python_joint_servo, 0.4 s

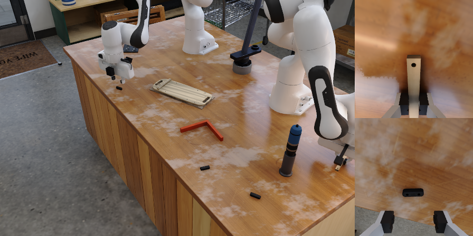R joints -1 34 15 117 -16 31 3, 632 -208 58, 0 0 -100, -37 93 0, 50. L joints -17 34 -44 146 72 24 72, 168 742 15, 0 0 -100, 30 -95 0, 12. Camera 1173 1180 917, -43 -67 -60, -84 55 -2
right.servo_j([-0.011, 0.590, 0.261, 2.037, -0.273, 0.549, 0.060])
right.gripper.move(0.050)
left.servo_j([-0.296, 0.597, -0.762, 2.546, 1.263, 0.424, 1.255])
left.gripper.move(0.012)

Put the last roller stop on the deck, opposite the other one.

left.servo_j([-0.107, 0.690, -0.936, 2.548, 1.352, 0.555, 1.224])
left.gripper.move(0.000)
